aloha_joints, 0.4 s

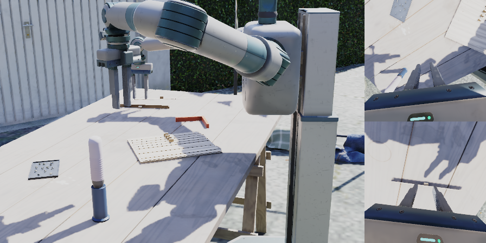R joints 82 66 -85 72 88 -86 102, 613 -618 64, 0 0 -100, 99 -12 0, 50. L joints 125 55 -111 117 -69 89 19, 506 303 269, 0 0 -100, -62 -78 0, 32. Torso joints 621. Base. Camera 212 1625 618, 8 -95 -29, -100 -8 -2
[2.188, 0.964, -1.939, 2.042, -1.203, 1.549, 0.340, 0.25, 1.423, 1.151, -1.489, 1.251, 1.528, -1.500, 1.787, 0.39, 0.621, 0.000, 0.000, 0.000]

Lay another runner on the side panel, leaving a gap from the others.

[2.188, 0.964, -1.939, 2.041, -1.203, 1.549, 0.340, 0.25, 1.397, 1.139, -1.491, 1.269, 1.524, -1.474, 1.809, 0.39, 0.621, 0.000, 0.000, 0.000]
